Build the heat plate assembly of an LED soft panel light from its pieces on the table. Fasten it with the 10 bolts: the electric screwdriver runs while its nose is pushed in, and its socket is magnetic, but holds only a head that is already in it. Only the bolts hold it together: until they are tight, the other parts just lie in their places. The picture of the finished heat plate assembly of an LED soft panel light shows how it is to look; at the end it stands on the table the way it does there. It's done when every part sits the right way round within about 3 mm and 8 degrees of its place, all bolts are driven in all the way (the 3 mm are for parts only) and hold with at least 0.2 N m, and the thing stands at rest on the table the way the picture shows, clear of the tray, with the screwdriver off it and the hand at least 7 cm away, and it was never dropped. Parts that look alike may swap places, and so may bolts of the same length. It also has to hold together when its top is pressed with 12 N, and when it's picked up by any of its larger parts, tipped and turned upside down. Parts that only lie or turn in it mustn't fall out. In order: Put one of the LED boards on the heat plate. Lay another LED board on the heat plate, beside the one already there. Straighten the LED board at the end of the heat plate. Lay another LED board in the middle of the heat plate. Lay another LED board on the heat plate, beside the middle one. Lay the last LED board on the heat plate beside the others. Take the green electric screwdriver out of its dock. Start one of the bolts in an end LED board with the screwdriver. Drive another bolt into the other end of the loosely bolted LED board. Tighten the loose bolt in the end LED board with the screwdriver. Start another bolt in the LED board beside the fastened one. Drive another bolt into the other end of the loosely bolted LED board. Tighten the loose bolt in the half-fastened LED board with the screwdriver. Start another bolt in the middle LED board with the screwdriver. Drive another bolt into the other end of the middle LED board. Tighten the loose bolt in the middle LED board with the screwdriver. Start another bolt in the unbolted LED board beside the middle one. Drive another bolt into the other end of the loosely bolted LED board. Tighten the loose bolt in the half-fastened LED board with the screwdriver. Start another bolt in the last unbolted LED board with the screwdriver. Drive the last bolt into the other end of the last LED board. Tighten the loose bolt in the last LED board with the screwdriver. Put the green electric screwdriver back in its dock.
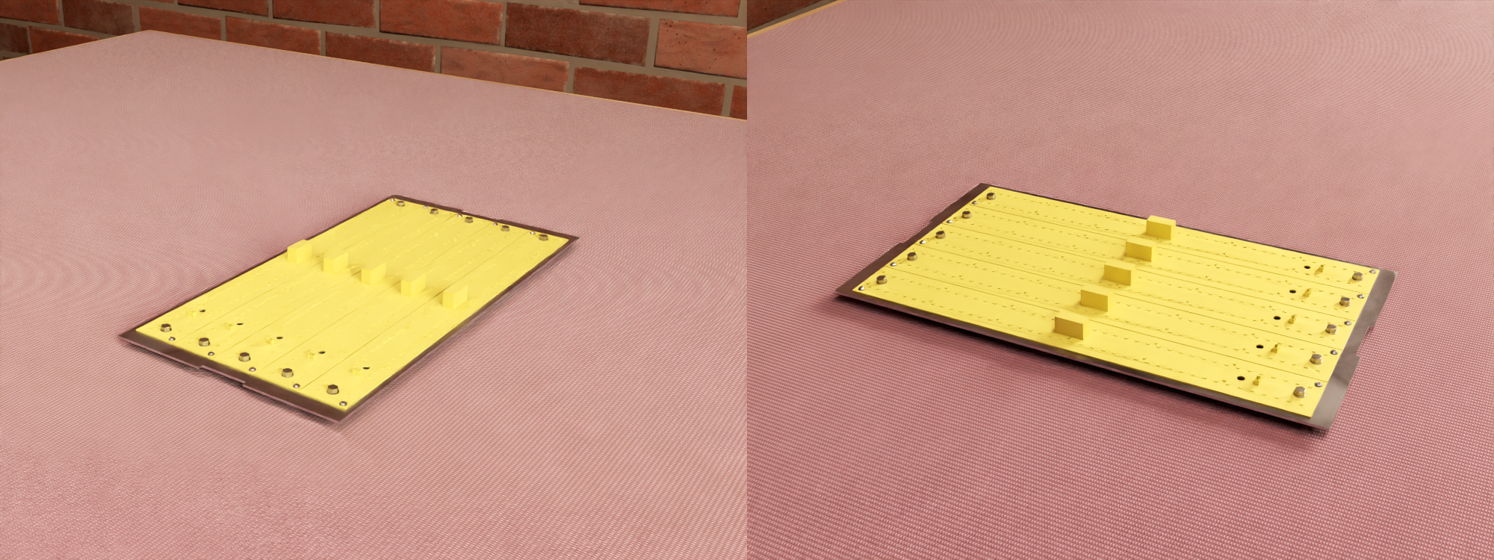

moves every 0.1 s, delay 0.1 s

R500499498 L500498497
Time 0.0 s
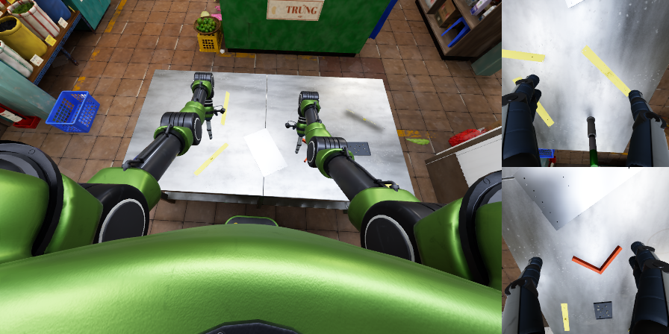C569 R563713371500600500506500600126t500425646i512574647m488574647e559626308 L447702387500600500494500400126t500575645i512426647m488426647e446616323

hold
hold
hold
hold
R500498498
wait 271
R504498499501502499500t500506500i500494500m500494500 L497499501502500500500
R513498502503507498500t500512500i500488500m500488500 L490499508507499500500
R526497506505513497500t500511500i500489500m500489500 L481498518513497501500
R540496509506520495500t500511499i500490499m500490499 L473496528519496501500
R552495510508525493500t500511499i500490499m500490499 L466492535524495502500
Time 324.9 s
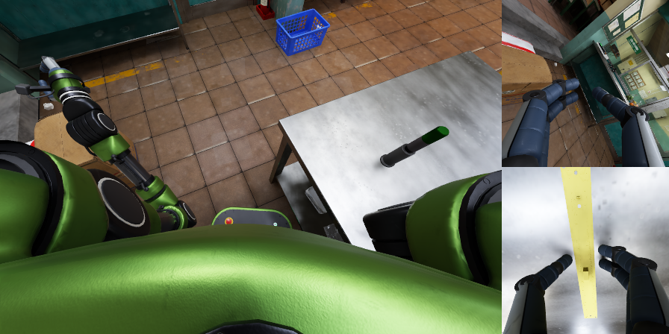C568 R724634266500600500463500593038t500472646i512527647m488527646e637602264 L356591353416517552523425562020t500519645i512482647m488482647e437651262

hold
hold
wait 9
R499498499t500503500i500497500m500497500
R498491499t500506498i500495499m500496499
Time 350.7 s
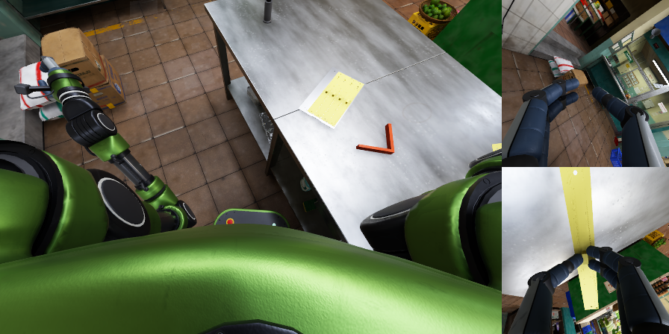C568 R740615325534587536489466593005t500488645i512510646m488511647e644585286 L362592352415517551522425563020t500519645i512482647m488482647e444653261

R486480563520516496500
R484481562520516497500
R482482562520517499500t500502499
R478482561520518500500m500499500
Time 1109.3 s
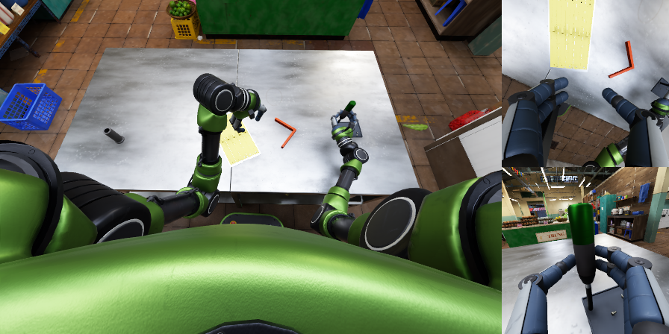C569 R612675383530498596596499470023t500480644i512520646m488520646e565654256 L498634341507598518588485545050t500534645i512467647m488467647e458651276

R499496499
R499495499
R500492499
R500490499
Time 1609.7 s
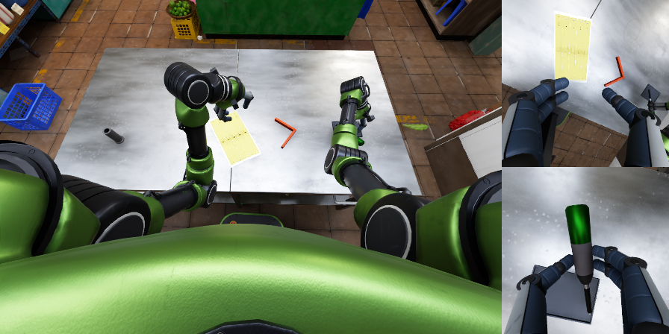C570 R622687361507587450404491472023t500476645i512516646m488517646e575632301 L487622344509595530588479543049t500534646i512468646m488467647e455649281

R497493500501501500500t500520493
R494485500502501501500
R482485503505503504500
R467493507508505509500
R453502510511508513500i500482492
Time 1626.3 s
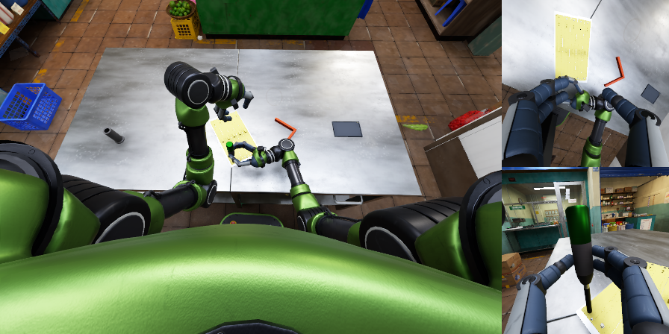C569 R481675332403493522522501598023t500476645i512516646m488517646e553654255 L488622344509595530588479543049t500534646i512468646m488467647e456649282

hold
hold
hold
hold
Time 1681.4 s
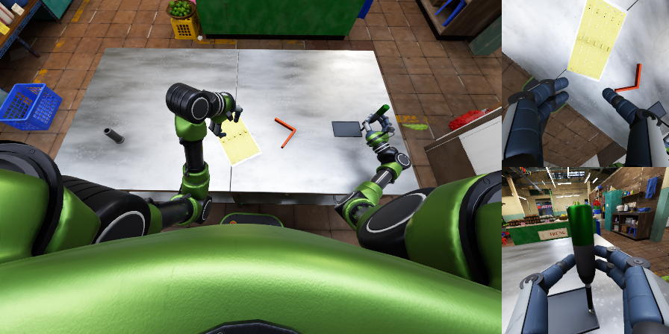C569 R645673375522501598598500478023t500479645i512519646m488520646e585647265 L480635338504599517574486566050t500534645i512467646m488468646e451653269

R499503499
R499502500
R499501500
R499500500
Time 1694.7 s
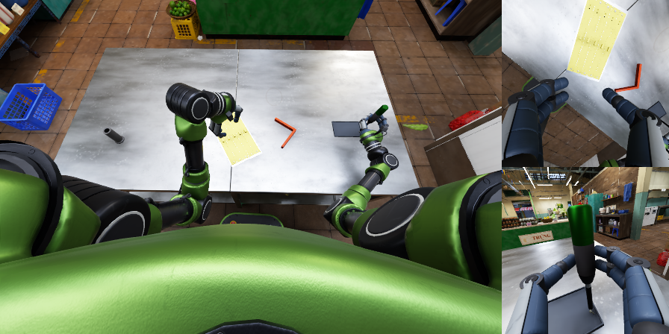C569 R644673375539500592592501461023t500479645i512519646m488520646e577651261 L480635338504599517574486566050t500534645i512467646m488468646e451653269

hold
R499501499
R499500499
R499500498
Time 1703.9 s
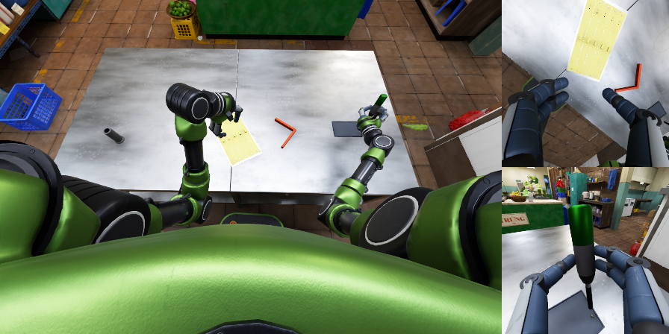C569 R643668384554520582584485448023t500480645i512519646m488520646e572652262 L480635338504599517574486566050t500534645i512467646m488468646e451653269

R494507522478489499500
R493508521478489499500
R493509520478489499500
R492510519478490500500
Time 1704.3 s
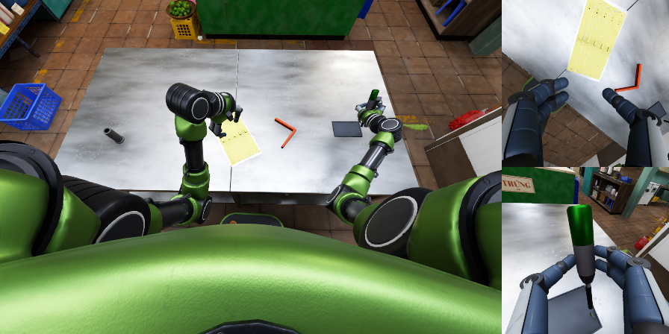C569 R641671392544540580589473464023t500480645i512519646m488520646e579647272 L480635338504599517574486566050t500534645i512467646m488468646e451653269

R492511518478490500500
R492511517478490500500
R491512517478489499500
R491512517478489499500
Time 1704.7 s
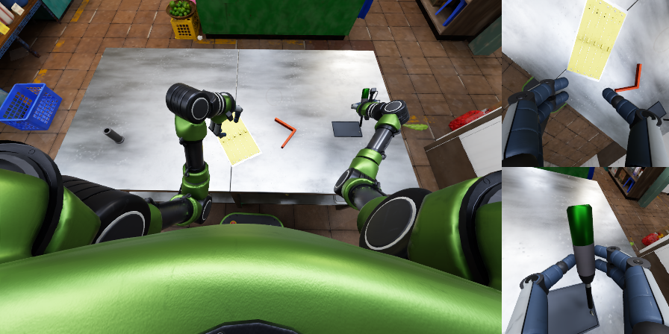C570 R638676398535560572593466483023t500480645i512519646m488519646e585640284 L480635338504599517574486566050t500534645i512467646m488468646e451653269

R491512515479490499500
R491512513481491500500
R492512509484492500500
R493512506488494500500
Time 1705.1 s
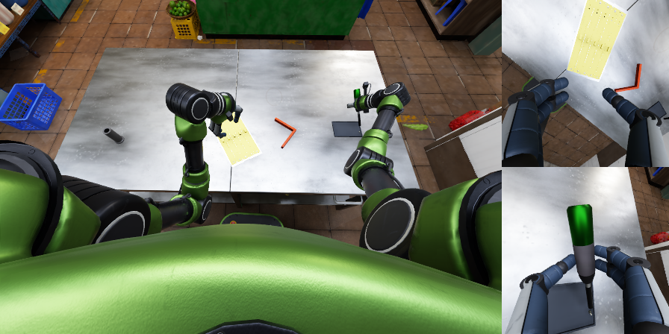C570 R635682404528576559593463503023t500480645i512519646m488519646e591628298 L480635338504599517574486566050t500534645i512467646m488468646e451653269

R496514503
R498513502
hold
hold
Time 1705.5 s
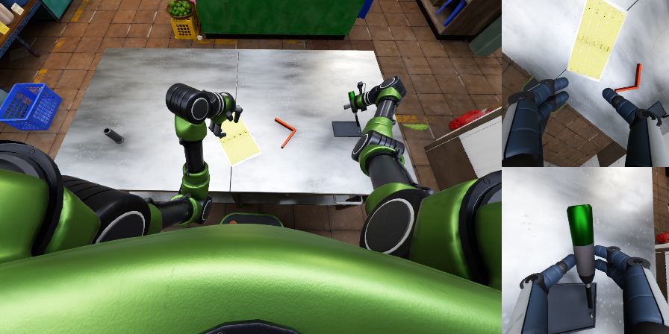C570 R634687406525582552592464512023t500479645i512519646m488519646e593620305 L480635338504599517574486566050t500534645i512467646m488468646e451653269

hold
R498498498
hold
hold
hold
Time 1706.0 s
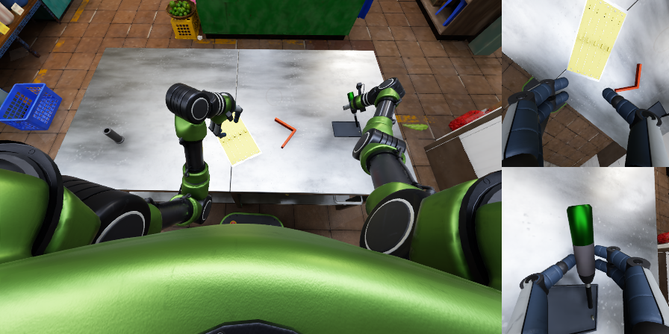C570 R634688406525582552593464512023t500479645i512519646m488519646e593619306 L480635338504599517574486566050t500534645i512467646m488468646e451653269

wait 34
R499498496499500500500
R500500493
R502501490499500499500
R503502489
R503502488
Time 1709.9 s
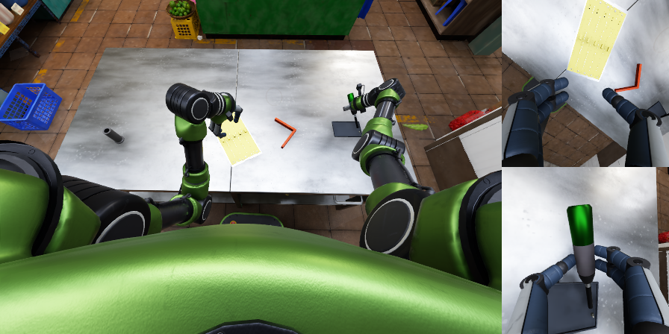C570 R634689404525582551592464513023t500479645i512519646m488519646e593620305 L480635338504599517574486566050t500534645i512467646m488468646e451653269

R503504486
R504503486
R505501487
R505499488
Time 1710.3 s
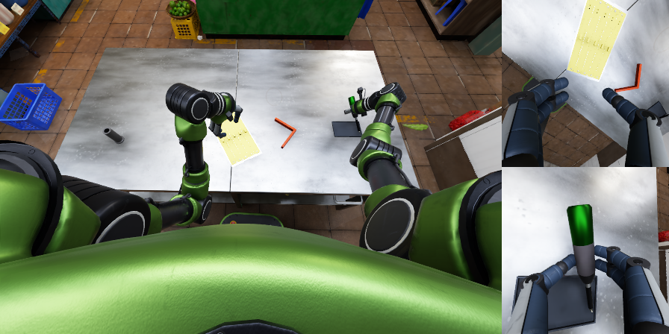C570 R636690401525582551592464513023t500479645i512519646m488519646e593624301 L480635338504599517574486566050t500534645i512467646m488468646e451653269

R504498490
R502498491
R501498493
hold
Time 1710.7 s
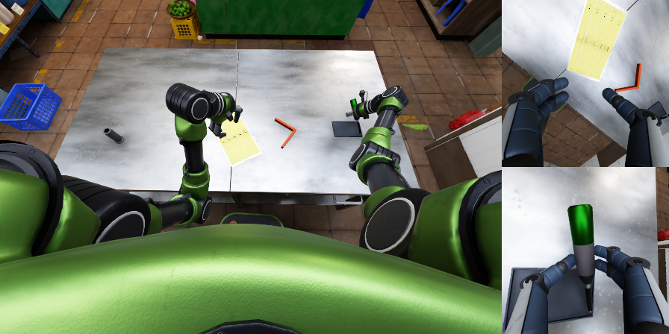C570 R637691397525582551592464513023t500479645i512519646m488519646e593626299 L480635338504599517574486566050t500534645i512467646m488468646e451653269

R500498496
R500498497
hold
hold
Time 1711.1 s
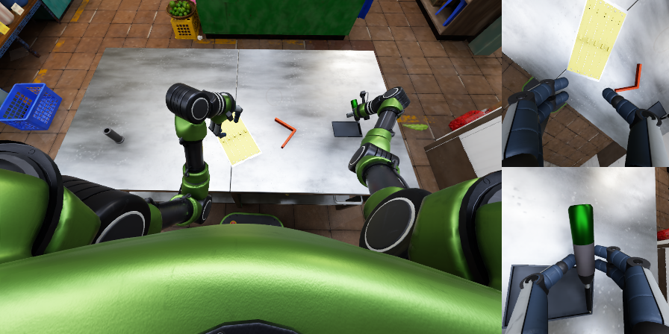C570 R638690396526582551592464513023t500479645i512519646m488519646e593627298 L480635338504599517574486566050t500534645i512467646m488468646e451653269

hold
hold
hold
hold
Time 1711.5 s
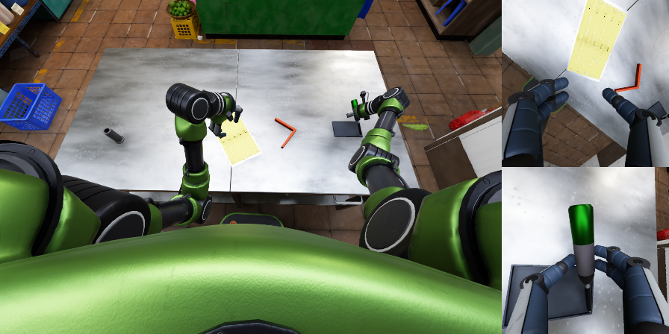C570 R638690396526582551592464512023t500479645i512519646m488519646e593627298 L480635338504599517574486566050t500534645i512467646m488468646e451653269

hold
hold
hold
hold
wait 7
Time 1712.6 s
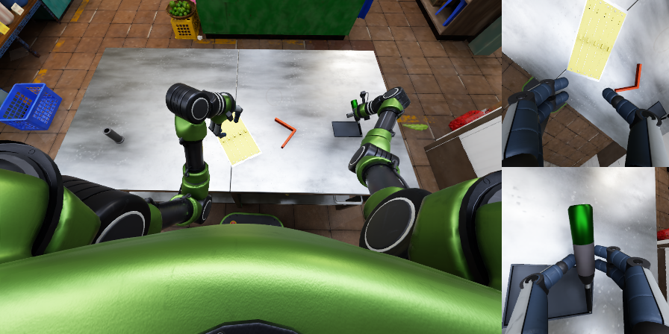C570 R638691396526582551592464513023t500479645i512519646m488519646e593627298 L480635338504599517574486566050t500534645i512467646m488468646e451653269

hold
hold
hold
hold
hold
Rm500484494
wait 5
R499498499500499500500
hold
hold
R499499498500498500500
R500499497
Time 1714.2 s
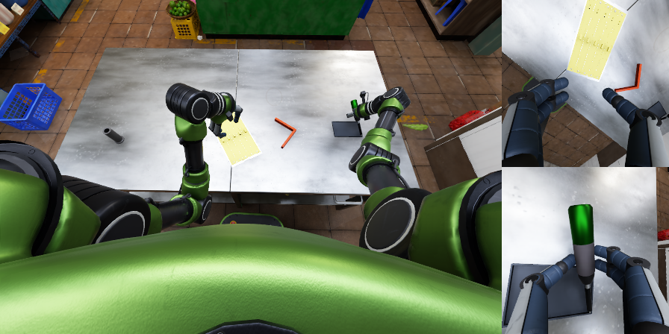C570 R638691396525583551592464513023t500479645i512519646m488519646e593627298 L480635338504599517574486566050t500534645i512467646m488468646e451653269

R500500496
R501501496499500499500
R500502496498500499500
R499503496496500498500
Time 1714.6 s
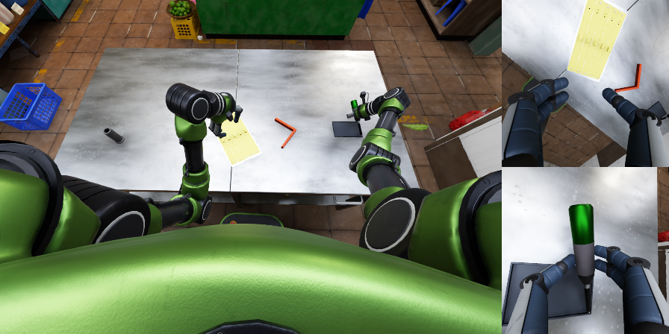C570 R638691396525583551592464515023t500479645i512519646m488519646e593627298 L480635338504599517574486566050t500534645i512467646m488468646e451653269

R498503497496500498500
R498504497495500498500
R499504498496500499500
R499504498495500499500
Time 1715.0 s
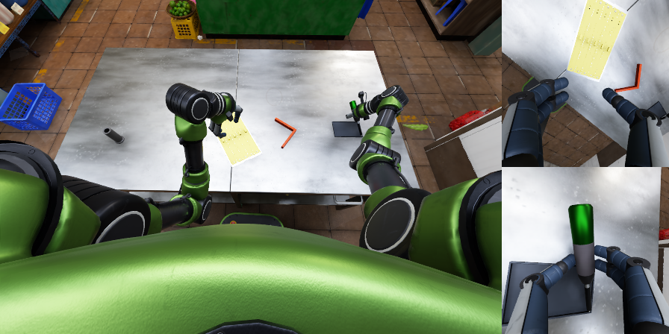C570 R638692396526584547591462516023t500479645i512519646m488519646e593625300 L480635338504599517574486566050t500534645i512467646m488468646e451653269

R499504498495500498500
R499503498495500498500
R499504498496500498500
R499503498496500498500
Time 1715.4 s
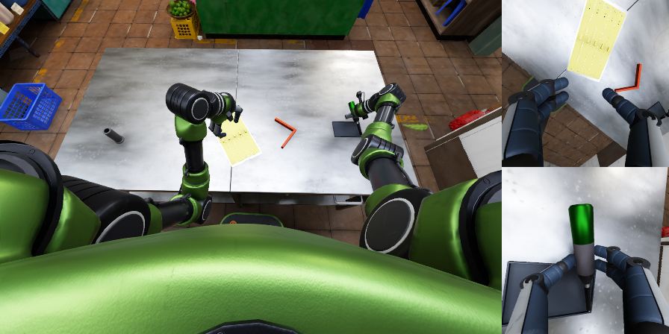C570 R637694396528586543591462518023t500479645i512519646m488519646e593622303 L480635338504599517574486566050t500534645i512467646m488468646e451653269

R499502497496500499500
R500501497497500499500
R500499498
R499497500501500500500
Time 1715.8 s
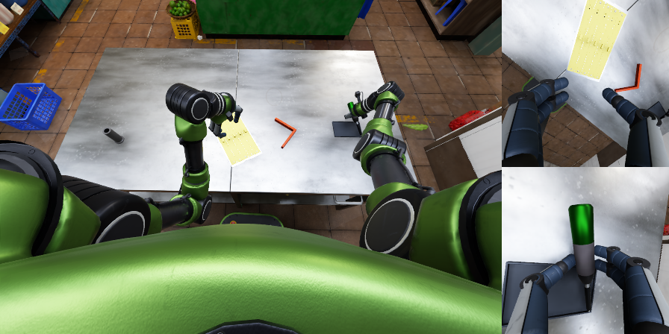C570 R637694396529587539590461520023t500479645i512519646m488519646e594619305 L480635338504599517574486566050t500534645i512467646m488468646e451653269

R498494500503500501500
R498491501505500502500
R498488503506500502500t500522491
R497485505507501502500
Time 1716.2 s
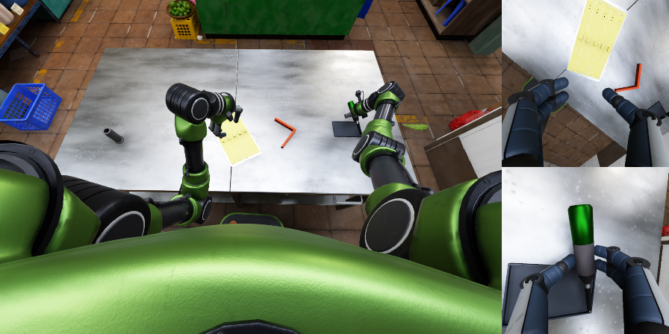C570 R637693397528587541591462518023t500479645i512519646m488519646e593620304 L480635338504599517574486566050t500534645i512467646m488468646e451653269

R497484506508501502500
R497484505508501503500
R497487505506500502500
R497491504
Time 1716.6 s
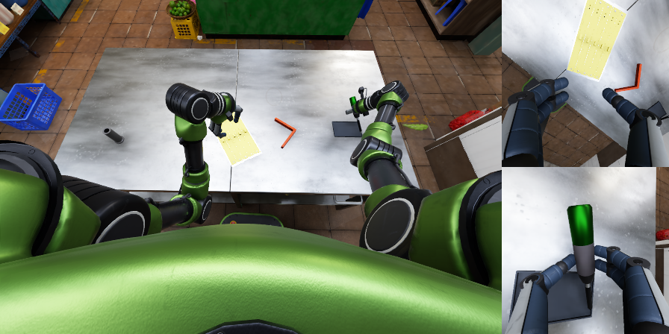C570 R636688400526583549592463514023t500479645i512519646m488519646e593623302 L480635338504599517574486566050t500534645i512467646m488468646e451653269

hold
hold
hold
hold
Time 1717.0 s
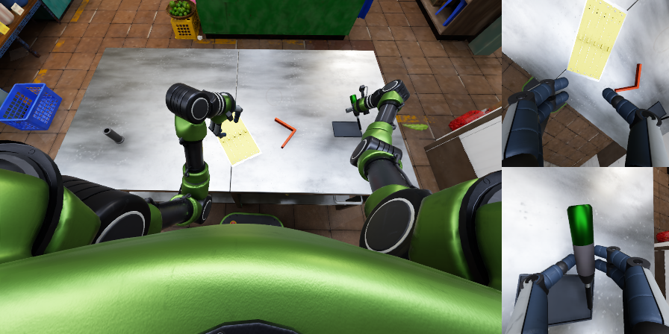C570 R636687401525582551592464513023t500479645i512519646m488519646e593623302 L480635338504599517574486566050t500534645i512467646m488468646e451653269

hold
hold
hold
hold
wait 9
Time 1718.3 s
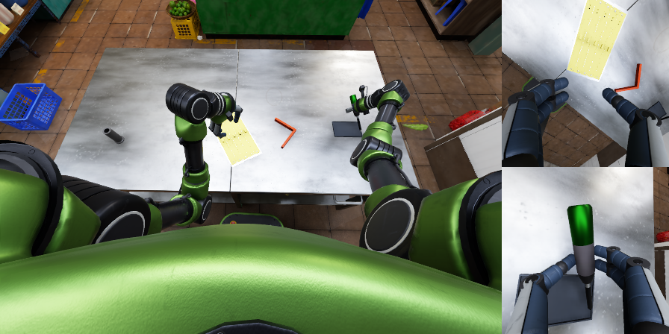C570 R636687401525582551592464513023t500479645i512519646m488519646e593623302 L480635338504599517574486566050t500534645i512467646m488468646e451653269

hold
hold
Ri500483494
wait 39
R496492499 L496499504500499500500
R492483498501499500500 L491499514500498500500
R479478498502498502500 L484499527500496500500
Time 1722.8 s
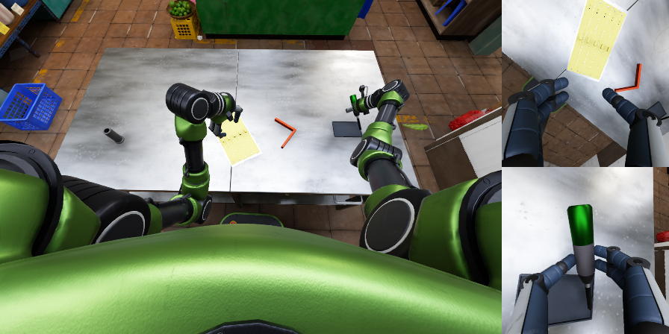C570 R636687401525582551592464513023t500479645i512519646m488519646e593623302 L480635338504599517573486566050t500534645i512467646m488468646e451653269

R462481498504496504500 L477499538500495500500
R446486498506494506500 L471499547501493500500
R438490499507493507500 L468499554501492500500
R436490498508492508500 L466500557501492500500
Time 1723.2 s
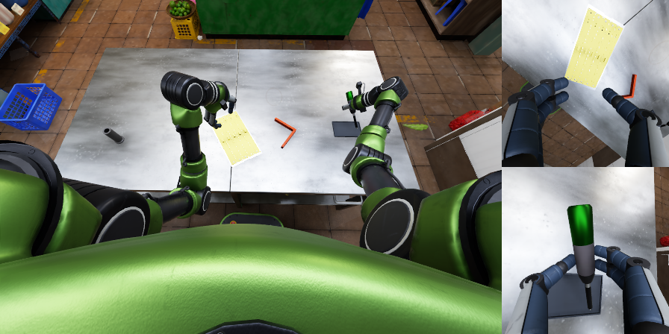C570 R625681401520581555593467516023t500479645i512519646m488519646e587630298 L473635350503599516570486570050t500534645i512467646m488468646e450651277

R435489495508492508500 L465500558501492501500
R435489492508492508500 L464500557501492501500
R434489493508492508500 L464500555501492501500
R434490494508492508500 L466499550501492500500
